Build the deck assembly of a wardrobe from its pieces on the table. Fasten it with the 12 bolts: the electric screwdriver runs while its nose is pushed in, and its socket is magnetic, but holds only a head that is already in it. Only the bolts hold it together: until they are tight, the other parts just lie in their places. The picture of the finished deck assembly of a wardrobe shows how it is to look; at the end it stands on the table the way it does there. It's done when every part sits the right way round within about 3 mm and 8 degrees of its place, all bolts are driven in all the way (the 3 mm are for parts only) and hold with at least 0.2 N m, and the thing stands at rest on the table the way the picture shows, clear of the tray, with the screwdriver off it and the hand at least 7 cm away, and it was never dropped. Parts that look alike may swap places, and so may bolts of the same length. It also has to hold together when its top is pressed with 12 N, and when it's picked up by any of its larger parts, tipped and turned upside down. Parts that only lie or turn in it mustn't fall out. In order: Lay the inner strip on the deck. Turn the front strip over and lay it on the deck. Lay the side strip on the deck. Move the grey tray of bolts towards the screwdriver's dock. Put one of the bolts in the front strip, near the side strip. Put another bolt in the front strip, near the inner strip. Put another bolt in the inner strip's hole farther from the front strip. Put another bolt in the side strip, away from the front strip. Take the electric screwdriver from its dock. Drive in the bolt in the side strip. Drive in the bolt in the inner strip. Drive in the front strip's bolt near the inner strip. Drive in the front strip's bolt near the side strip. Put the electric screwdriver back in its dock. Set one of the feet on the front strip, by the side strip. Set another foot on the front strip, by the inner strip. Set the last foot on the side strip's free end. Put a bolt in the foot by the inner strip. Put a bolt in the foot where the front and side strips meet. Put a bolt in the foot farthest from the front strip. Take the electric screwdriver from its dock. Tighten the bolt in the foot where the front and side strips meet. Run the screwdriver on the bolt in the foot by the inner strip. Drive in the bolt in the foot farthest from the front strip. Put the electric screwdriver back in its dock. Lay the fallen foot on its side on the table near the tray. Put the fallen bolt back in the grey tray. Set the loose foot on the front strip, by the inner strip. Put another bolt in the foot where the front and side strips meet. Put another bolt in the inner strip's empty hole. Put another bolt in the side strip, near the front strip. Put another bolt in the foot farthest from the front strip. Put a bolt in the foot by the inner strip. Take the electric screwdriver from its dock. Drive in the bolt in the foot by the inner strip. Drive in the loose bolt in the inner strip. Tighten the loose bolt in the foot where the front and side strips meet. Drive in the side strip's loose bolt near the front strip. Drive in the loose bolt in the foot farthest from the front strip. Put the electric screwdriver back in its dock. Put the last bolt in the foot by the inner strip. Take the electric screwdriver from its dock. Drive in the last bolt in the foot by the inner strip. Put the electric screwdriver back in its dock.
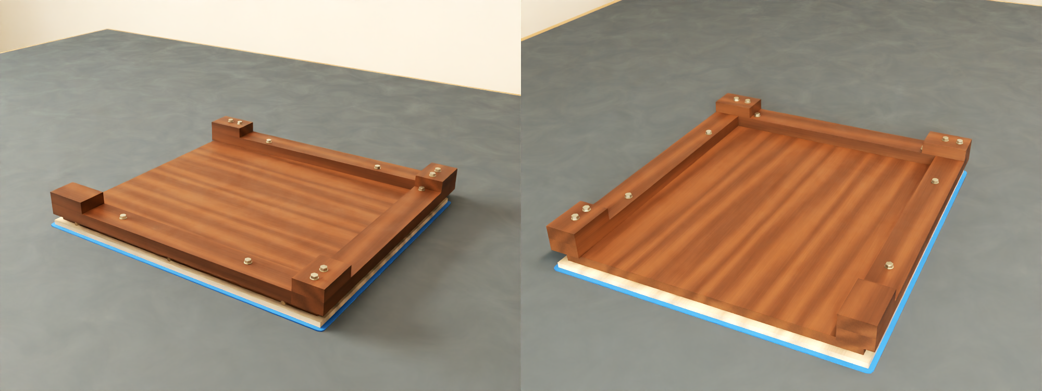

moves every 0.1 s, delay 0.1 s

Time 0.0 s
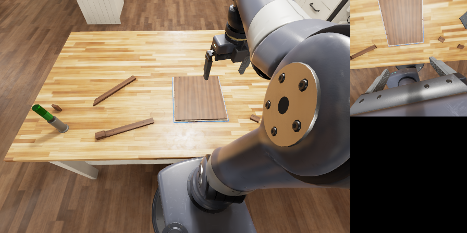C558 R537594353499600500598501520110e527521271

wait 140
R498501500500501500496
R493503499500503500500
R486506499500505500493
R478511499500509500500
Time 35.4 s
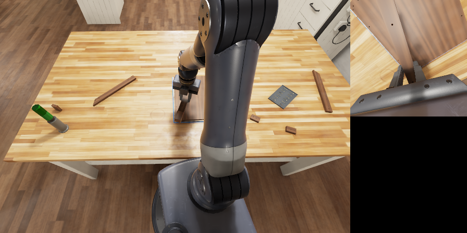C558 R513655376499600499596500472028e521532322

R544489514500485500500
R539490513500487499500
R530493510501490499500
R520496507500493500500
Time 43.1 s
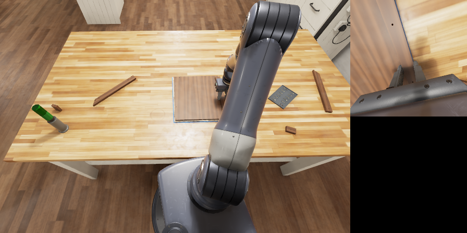C558 R562674390500600500600500502028e547549340

R500500499500500500511
R500498499
hold
R500498499
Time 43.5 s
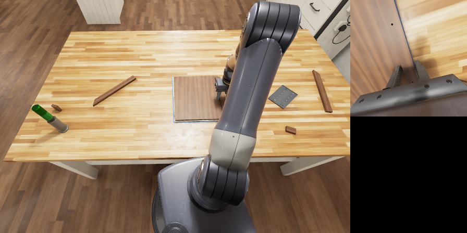C558 R562674390500600500600500502039e547549340

R500497500
R500492499500500500515
R500484498
R500476496500500500527
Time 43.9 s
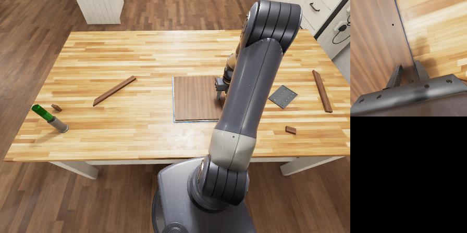C558 R562672390500600500600500502041e547548339

R501468494
R502463493
R501464492
R501468492
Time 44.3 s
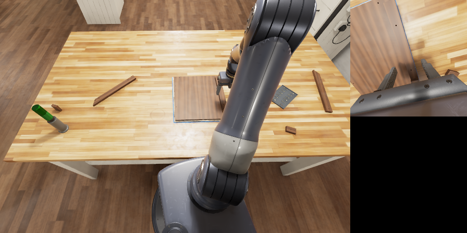C558 R563657387500600500600500502068e544538329

R501477493
R500487495
R500494497
R500498499
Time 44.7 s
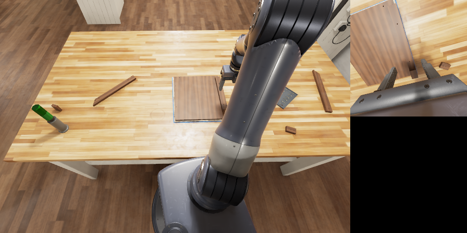C558 R563649385500600500600500502068e543535324

hold
hold
hold
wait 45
B502508500
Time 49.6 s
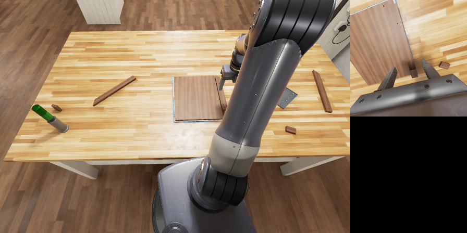C558 R563649385500600500600500502068e543535324

B505523500
B507536500
B508541501
B507537501
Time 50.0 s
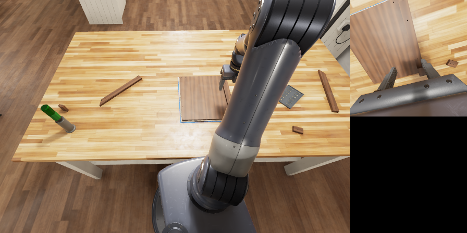C559 R562649376500600500600500503068e546536315

B505524500
hold
hold
hold
